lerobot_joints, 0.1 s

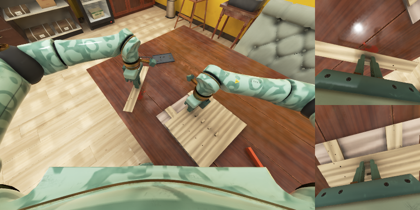R joints 77 45 -83 121 -146 105 4, 424 -169 38, 3 3 -100, 61 -79 0, 17. L joints 95 25 -93 88 -127 100 -70, 541 104 80, 1 0 -100, -98 21 -1, 17. Torso joints 243. Base. Head 0 60. Camera 174 0 500, 50 0 -87, 0 -100 0
{"right_j1.pos": 76.8, "right_j2.pos": 45.5, "right_j3.pos": -83.5, "right_j4.pos": 120.9, "right_j5.pos": -145.9, "right_j6.pos": 105.2, "right_j7.pos": 3.6, "right_grip.pos": 15, "left_j1.pos": 95.2, "left_j2.pos": 25.2, "left_j3.pos": -93.2, "left_j4.pos": 88.3, "left_j5.pos": -127.0, "left_j6.pos": 100.4, "left_j7.pos": -69.7, "left_grip.pos": 15, "t1.pos": 242.7, "forward.pos": 0.0, "left.pos": 0.0, "turn_left.pos": 0.0, "pan.pos": 0.1, "tilt.pos": 59.9}

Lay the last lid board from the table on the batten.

{"right_j1.pos": 76.6, "right_j2.pos": 45.9, "right_j3.pos": -83.4, "right_j4.pos": 121.0, "right_j5.pos": -145.6, "right_j6.pos": 105.0, "right_j7.pos": 3.4, "right_grip.pos": 9, "left_j1.pos": 95.2, "left_j2.pos": 25.2, "left_j3.pos": -93.2, "left_j4.pos": 88.3, "left_j5.pos": -127.0, "left_j6.pos": 100.4, "left_j7.pos": -69.6, "left_grip.pos": 9, "t1.pos": 242.6, "forward.pos": -0.1, "left.pos": -0.1, "turn_left.pos": 0.0, "pan.pos": 0.0, "tilt.pos": 59.9}
